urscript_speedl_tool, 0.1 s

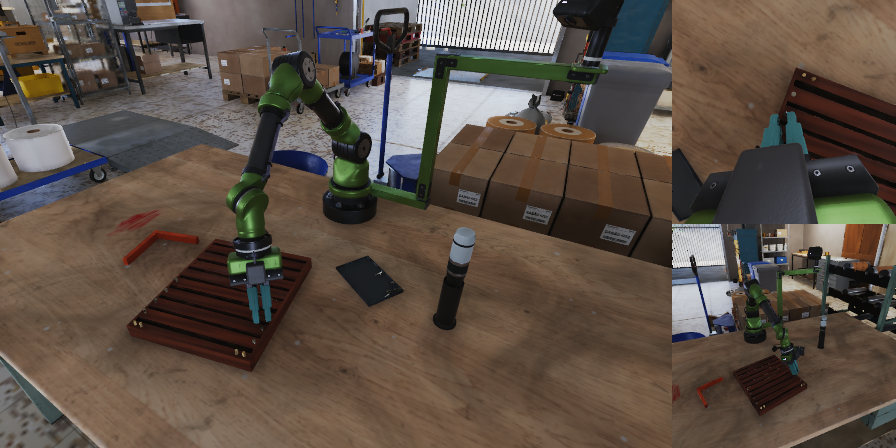R -139 522 488, 7 94 -33, -97 -1 -23, 11. Camera 586, 0 54 84, 100 -1 0

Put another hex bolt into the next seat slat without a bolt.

speedl(in_tool([0.017, -0.104, -0.061, -0.19, -0.24, -0.53]), a=5)
rq_move(195)
